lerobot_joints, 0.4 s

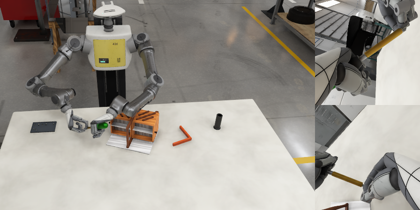R joints 39 48 -34 109 55 -58 119, 720 -153 153, 18 91 -38, 73 -38 -57, 0, tips 19 46 123, 20 56 124, 7 47 75, -11 45 67. L joints 69 20 -46 52 -104 29 124, 849 -96 179, 67 -14 -73, -20 91 -36, 0, tips 23 -65 115, 22 -42 72, 6 -40 72, -10 -37 66. Torso joints 634. Base. Camera 2077 -5 1333, -78 15 -60, 15 99 5
{"right_j1.pos": 39.4, "right_j2.pos": 48.5, "right_j3.pos": -34.1, "right_j4.pos": 109.2, "right_j5.pos": 55.3, "right_j6.pos": -58.0, "right_j7.pos": 118.8, "right_grip.pos": 0, "right_thumb_x.pos": 18.8, "right_thumb_y.pos": 45.6, "right_thumb_z.pos": 123.0, "right_index_x.pos": 19.6, "right_index_y.pos": 56.4, "right_index_z.pos": 123.7, "right_middle_x.pos": 7.2, "right_middle_y.pos": 47.1, "right_middle_z.pos": 74.9, "right_ring_x.pos": -10.7, "right_ring_y.pos": 44.5, "right_ring_z.pos": 66.9, "left_j1.pos": 69.1, "left_j2.pos": 20.0, "left_j3.pos": -46.3, "left_j4.pos": 52.4, "left_j5.pos": -104.4, "left_j6.pos": 28.7, "left_j7.pos": 124.5, "left_grip.pos": 0, "left_thumb_x.pos": 22.6, "left_thumb_y.pos": -64.6, "left_thumb_z.pos": 115.0, "left_index_x.pos": 21.8, "left_index_y.pos": -42.1, "left_index_z.pos": 71.5, "left_middle_x.pos": 6.3, "left_middle_y.pos": -40.1, "left_middle_z.pos": 71.8, "left_ring_x.pos": -10.3, "left_ring_y.pos": -36.8, "left_ring_z.pos": 65.6, "t1.pos": 634.5, "forward.pos": 0.0, "left.pos": 0.0, "turn_left.pos": 0.0}

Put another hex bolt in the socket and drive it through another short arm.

{"right_j1.pos": 39.3, "right_j2.pos": 48.3, "right_j3.pos": -35.5, "right_j4.pos": 110.3, "right_j5.pos": 50.0, "right_j6.pos": -58.3, "right_j7.pos": 121.9, "right_grip.pos": 0, "right_thumb_x.pos": 18.8, "right_thumb_y.pos": 48.1, "right_thumb_z.pos": 122.2, "right_index_x.pos": 20.0, "right_index_y.pos": 53.7, "right_index_z.pos": 122.3, "right_middle_x.pos": 7.1, "right_middle_y.pos": 47.2, "right_middle_z.pos": 75.0, "right_ring_x.pos": -10.6, "right_ring_y.pos": 44.5, "right_ring_z.pos": 66.9, "left_j1.pos": 69.3, "left_j2.pos": 20.1, "left_j3.pos": -46.4, "left_j4.pos": 52.4, "left_j5.pos": -104.5, "left_j6.pos": 28.9, "left_j7.pos": 124.8, "left_grip.pos": 0, "left_thumb_x.pos": 24.5, "left_thumb_y.pos": -71.2, "left_thumb_z.pos": 109.7, "left_index_x.pos": 22.5, "left_index_y.pos": -49.2, "left_index_z.pos": 59.7, "left_middle_x.pos": 6.6, "left_middle_y.pos": -49.3, "left_middle_z.pos": 63.0, "left_ring_x.pos": -11.1, "left_ring_y.pos": -46.6, "left_ring_z.pos": 57.8, "t1.pos": 634.4, "forward.pos": -0.1, "left.pos": -0.1, "turn_left.pos": 0.0}
